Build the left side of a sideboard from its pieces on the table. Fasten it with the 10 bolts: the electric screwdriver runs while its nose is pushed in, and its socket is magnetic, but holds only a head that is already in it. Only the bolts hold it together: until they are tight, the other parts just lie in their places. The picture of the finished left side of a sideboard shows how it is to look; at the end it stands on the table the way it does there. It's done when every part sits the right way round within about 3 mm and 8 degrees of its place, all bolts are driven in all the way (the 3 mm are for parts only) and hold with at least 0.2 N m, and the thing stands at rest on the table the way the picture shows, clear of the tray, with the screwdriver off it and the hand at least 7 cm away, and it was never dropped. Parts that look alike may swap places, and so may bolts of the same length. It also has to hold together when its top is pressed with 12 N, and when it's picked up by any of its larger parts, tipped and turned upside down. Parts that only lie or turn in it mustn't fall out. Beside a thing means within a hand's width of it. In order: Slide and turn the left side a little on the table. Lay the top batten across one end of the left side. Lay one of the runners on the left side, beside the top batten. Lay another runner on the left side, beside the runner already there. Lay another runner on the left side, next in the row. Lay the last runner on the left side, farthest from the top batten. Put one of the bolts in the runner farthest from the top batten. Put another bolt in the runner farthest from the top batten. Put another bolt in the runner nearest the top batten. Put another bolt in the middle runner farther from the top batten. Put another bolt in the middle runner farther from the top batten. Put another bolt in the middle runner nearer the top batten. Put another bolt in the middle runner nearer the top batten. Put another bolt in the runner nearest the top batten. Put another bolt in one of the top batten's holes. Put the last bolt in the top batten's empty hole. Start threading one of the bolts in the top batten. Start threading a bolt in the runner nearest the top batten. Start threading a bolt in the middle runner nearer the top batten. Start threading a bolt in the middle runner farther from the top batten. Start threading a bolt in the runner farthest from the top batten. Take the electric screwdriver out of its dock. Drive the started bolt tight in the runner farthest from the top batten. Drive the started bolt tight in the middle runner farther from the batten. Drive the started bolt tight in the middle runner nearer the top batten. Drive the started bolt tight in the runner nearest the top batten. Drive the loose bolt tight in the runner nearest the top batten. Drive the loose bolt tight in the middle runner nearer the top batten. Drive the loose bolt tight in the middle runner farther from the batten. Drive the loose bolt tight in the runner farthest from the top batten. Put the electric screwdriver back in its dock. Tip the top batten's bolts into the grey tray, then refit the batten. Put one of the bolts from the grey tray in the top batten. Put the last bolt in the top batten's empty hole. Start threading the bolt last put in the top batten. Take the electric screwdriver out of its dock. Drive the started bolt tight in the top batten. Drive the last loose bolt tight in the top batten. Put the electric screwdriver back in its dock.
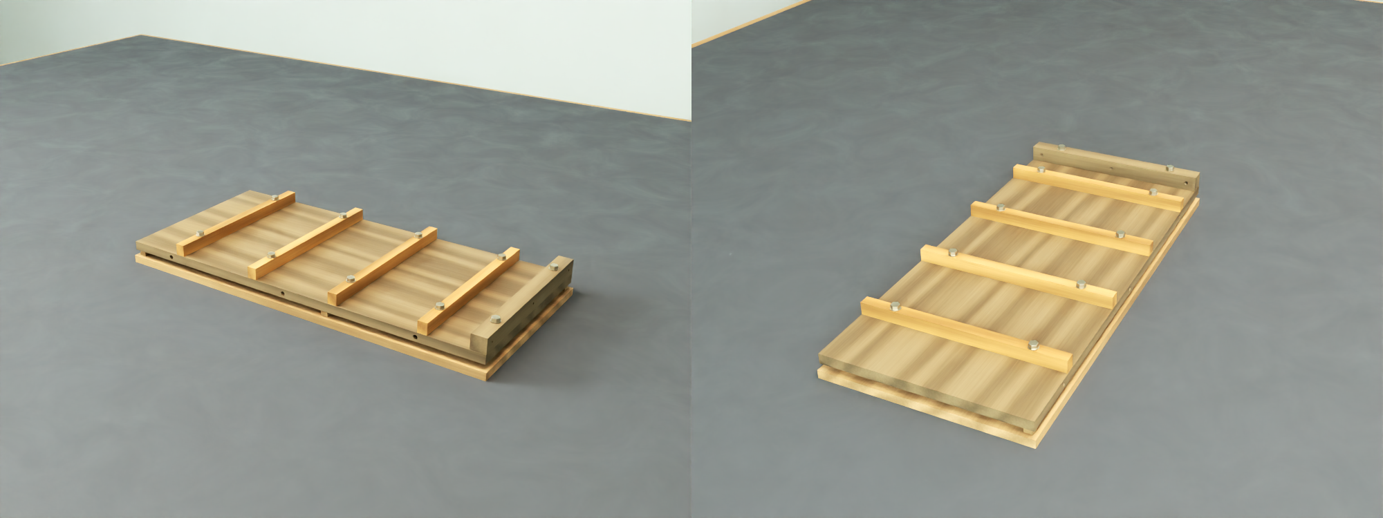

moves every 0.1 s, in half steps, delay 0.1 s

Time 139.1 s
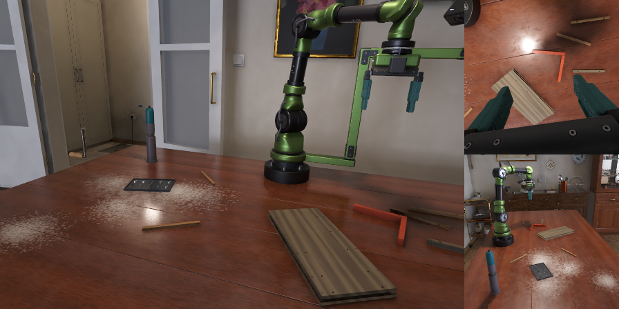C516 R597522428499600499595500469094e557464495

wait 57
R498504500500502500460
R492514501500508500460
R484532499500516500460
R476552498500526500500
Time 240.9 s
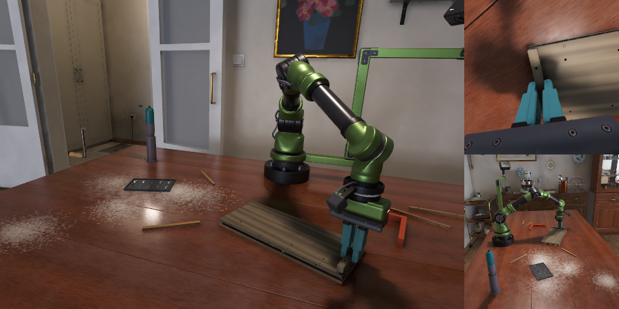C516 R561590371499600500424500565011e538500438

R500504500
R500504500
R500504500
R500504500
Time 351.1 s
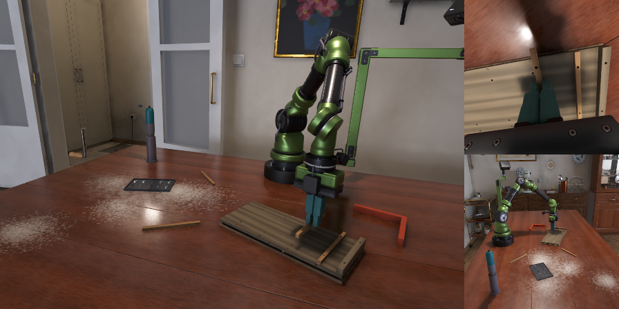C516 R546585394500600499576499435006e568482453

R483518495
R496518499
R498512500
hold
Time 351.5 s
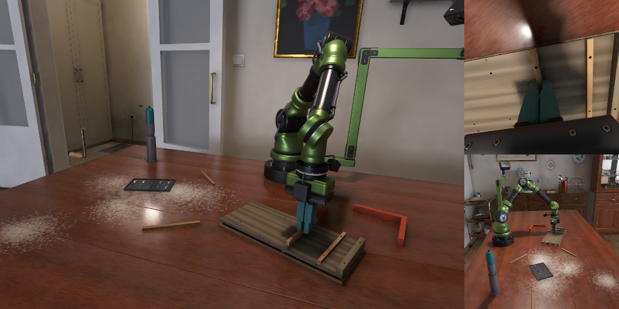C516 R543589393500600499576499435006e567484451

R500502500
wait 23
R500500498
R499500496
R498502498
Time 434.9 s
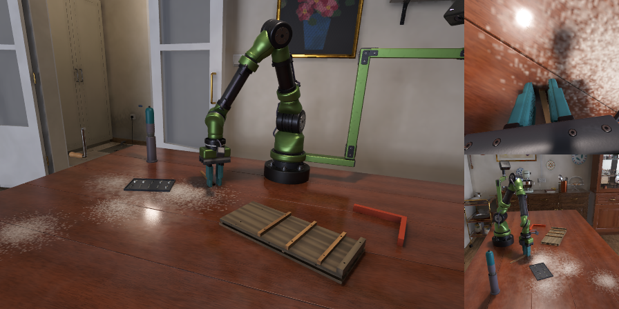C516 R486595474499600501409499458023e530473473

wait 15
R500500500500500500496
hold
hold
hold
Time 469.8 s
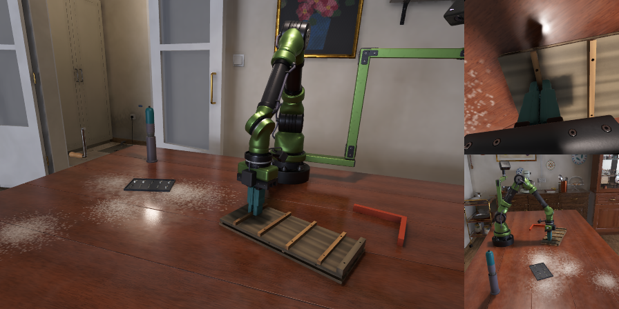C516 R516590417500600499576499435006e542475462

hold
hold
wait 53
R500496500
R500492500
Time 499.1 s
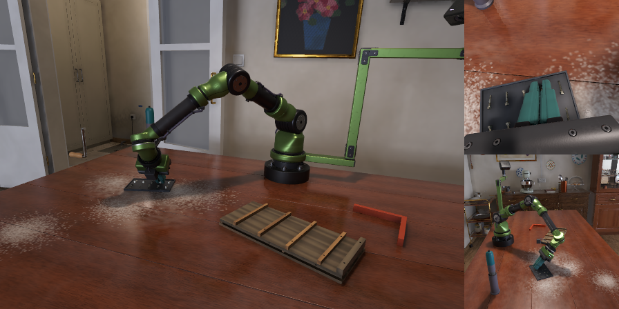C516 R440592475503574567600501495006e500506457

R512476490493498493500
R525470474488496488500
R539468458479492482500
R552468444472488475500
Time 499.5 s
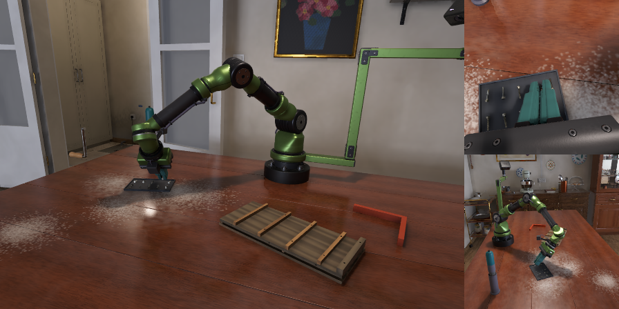C516 R446586470507580559600492499006e503499460

R562470431466486472500
R566472428462486472500
R566476428460484471500
R568480428460484473500
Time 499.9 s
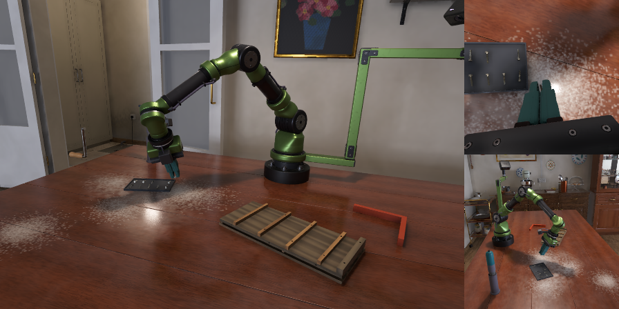C516 R460580454520591537595473516006e508489466

R568480428459484475500
R568484428459482477500
R568490428457482479500
R568498428457482479500
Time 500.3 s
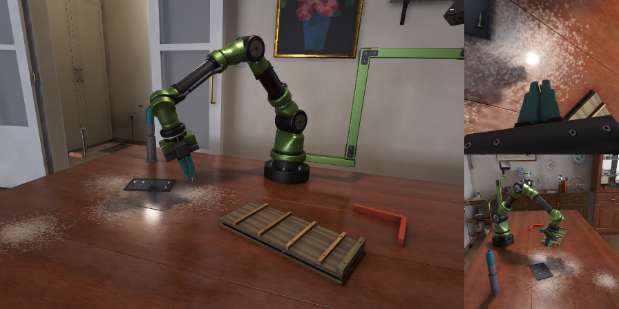C516 R475576438533594511585466539006e511483472

R566504428457482481500
R567508426454484484500
R569508426454484486500
R566510428454484486500
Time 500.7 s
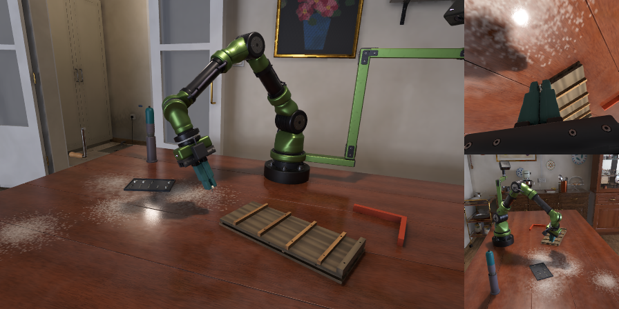C516 R490578422545588485574472561006e510482475

R564514431455486489500
R556516442461488492500
R546520455469492493500
R531522471479496495500e485516493
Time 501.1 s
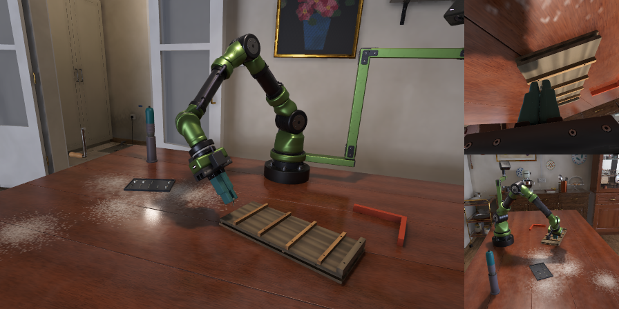C516 R502581410553578467567486573006e507484476

R516522486490498498500
R507518493496498499500
R502512498
R500506500
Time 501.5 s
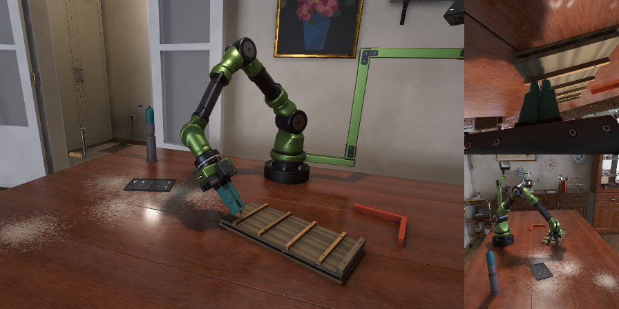C516 R506585407555574462565490575006e504487474

hold
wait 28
R498502500
hold
R500504500
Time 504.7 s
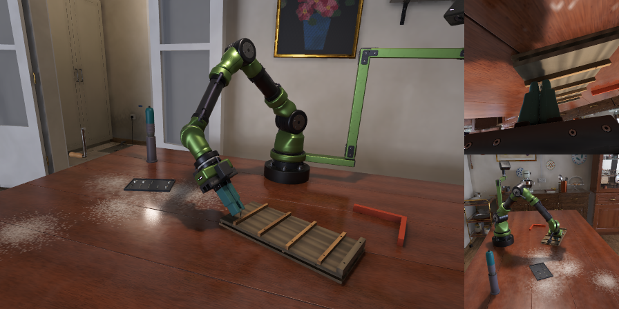C516 R505586407555574462565490575006e504487474

R500504498
R500504498
R500504500
hold
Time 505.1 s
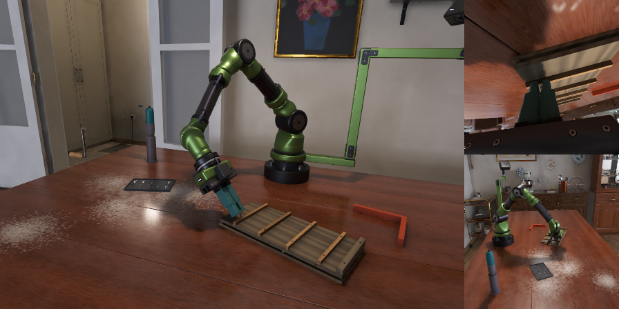C516 R505586407555574462565490575006e503488474

hold
hold
R500502500
R500506500500500500514
R500506500500500500505
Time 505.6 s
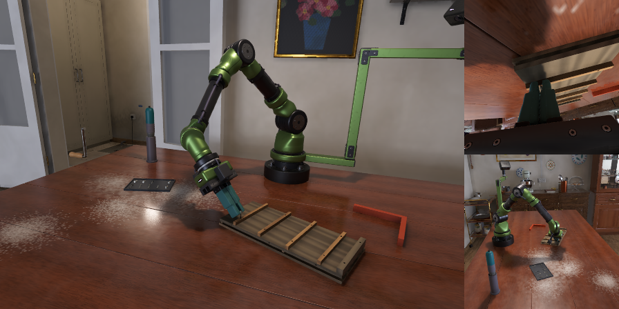C516 R505587407555574462565490575006e503488474

R500504500
hold
hold
hold
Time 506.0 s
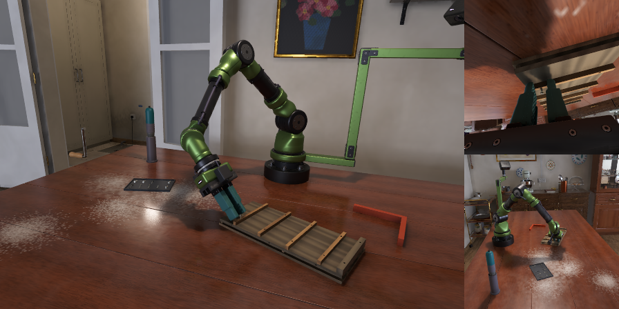C516 R505588407555574462565490575012e503489474

hold
R498498500
R498494502
R498490502
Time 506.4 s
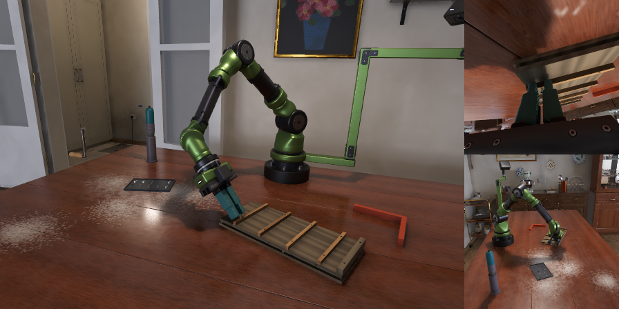C516 R505587407555574462565490575011e503488474

R498490502
R498490502
R498490502
R498492502
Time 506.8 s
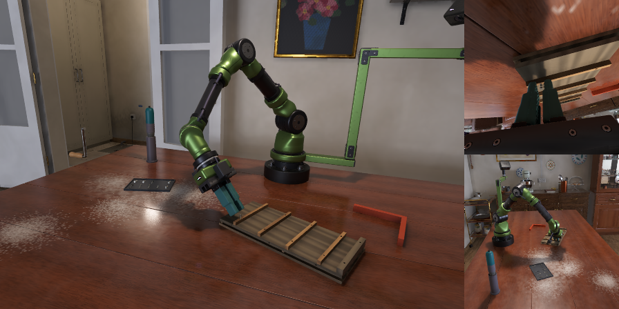C516 R505585407555575462565490575011e504487475

hold
hold
hold
Re473512530
hold
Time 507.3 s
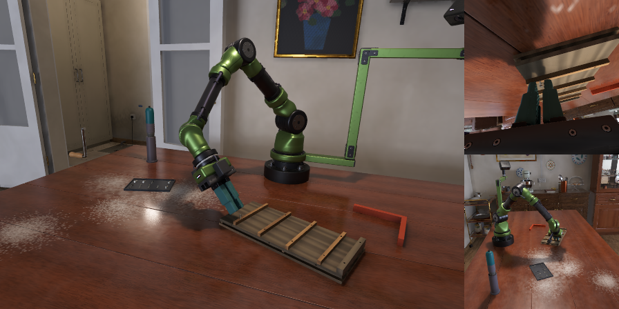C516 R505584407555575463565490575011e502488477

hold
hold
hold
hold
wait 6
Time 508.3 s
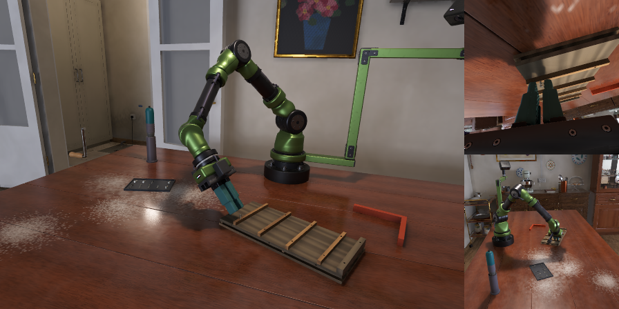C516 R504584407555575462565490575011e501488479

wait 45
R498494502
R493488507504500501517
R479482519510504502500
R462478532517506505500
R446472546527508506500
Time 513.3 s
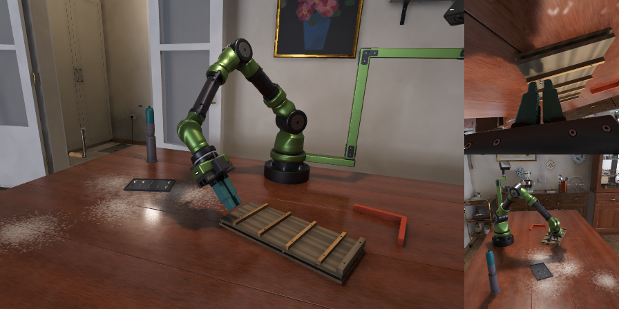C516 R501581410553577465567487573011e503486480

R436470557535510508500
R429470563541514509500
R424472567543514511500
R424474569541514511500
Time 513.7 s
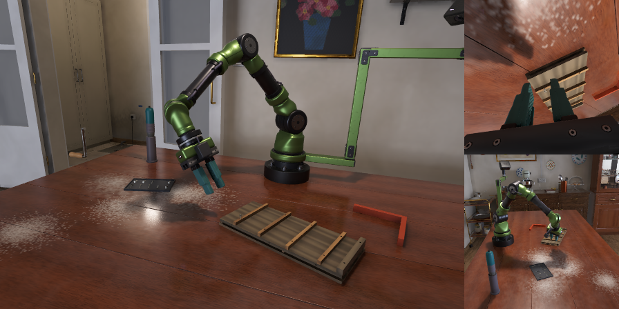C516 R488576421547586481573475563028e506483479

R426474569541516513500
R424476569540516515500
R424480567540516517500
R425494565540516517500
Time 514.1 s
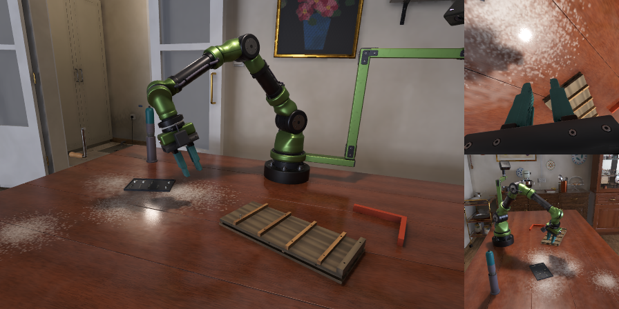C516 R469569438535593506584465542028e506484476

R427508563540516519500
R427518561539514521500
R428524559537514520500
R430530560537516522500
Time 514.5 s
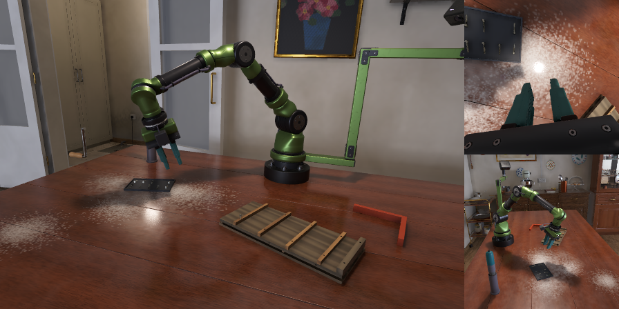C516 R453571452524592530593469521028e501492471

R431534562537516524500
R429536563534514526500
R429536563532512525500
R436536557530512525500
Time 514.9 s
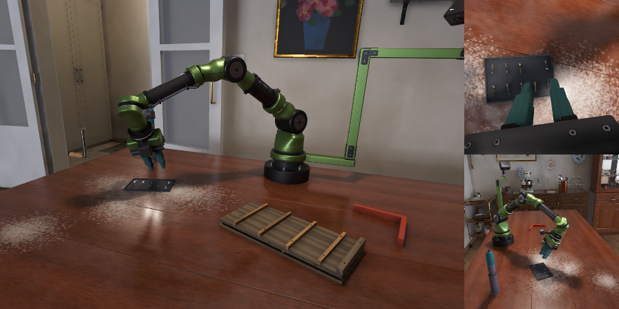C516 R437578466513584552599484502028e495503466

R448534548527510523500
R462530534519506517500
R476526522512504512500
R488520510
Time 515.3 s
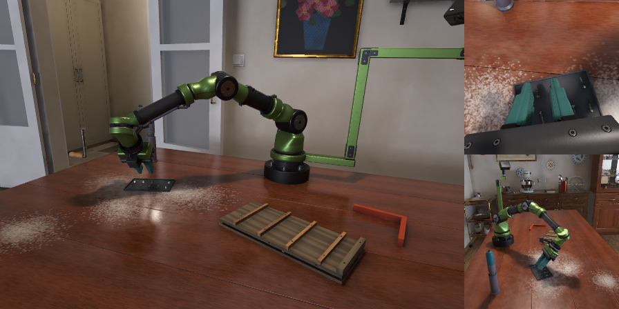C516 R427585475505575566600499494028e491513464

R495512503502500502500
hold
hold
hold
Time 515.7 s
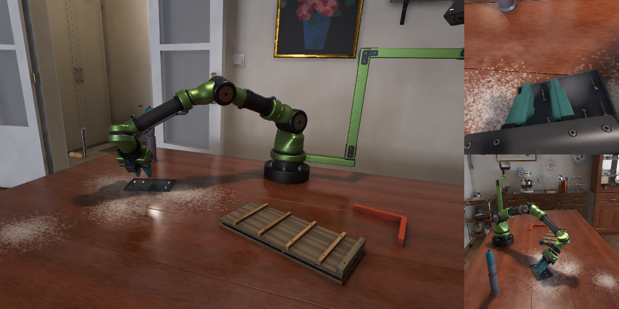C516 R426587476504574567600501493028e491515463

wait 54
R500502500500500500485
R500504498
R500508498
R498510498
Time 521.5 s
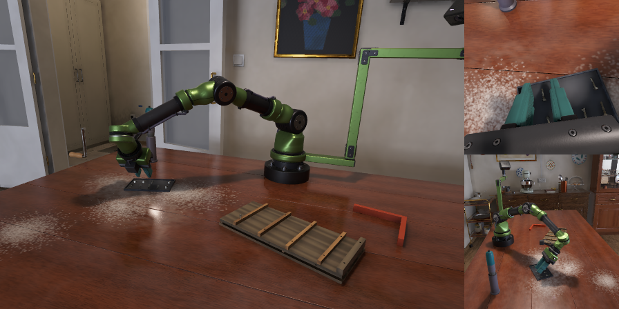C516 R426588476504574567600501493028e490515463

R498512498500502500500
R500512498
R500512498
R498512498
